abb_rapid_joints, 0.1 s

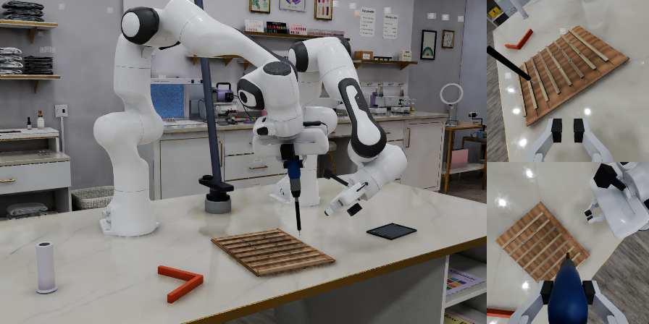R joints 25 5 0 123 29 56 -124, 528 -71 270, -19 37 -91, 76 64 10, 34. L joints 36 27 -20 126 75 68 6, 506 91 106, -28 -76 -58, -77 54 -34, 14. Camera 1574 -922 509, -82 54 -17, 55 84 1
T_ROB_R: MoveAbsJ [24.9,5.1,0.4,122.8,29.3,56.2,-123.9], vmax, fine, tool0;
T_ROB_R: g_MoveTo 34.2;
T_ROB_L: MoveAbsJ [36.1,26.7,-20.2,125.9,74.6,67.7,6.2], vmax, fine, tool0;
T_ROB_L: g_MoveTo 13.7;

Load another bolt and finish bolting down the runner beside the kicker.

T_ROB_R: MoveAbsJ [24.0,12.1,-0.8,114.1,23.3,60.8,-120.5], vmax, fine, tool0;
T_ROB_R: g_MoveTo 0.4;
T_ROB_L: MoveAbsJ [37.3,24.5,-20.6,128.0,70.0,61.2,-11.9], vmax, fine, tool0;
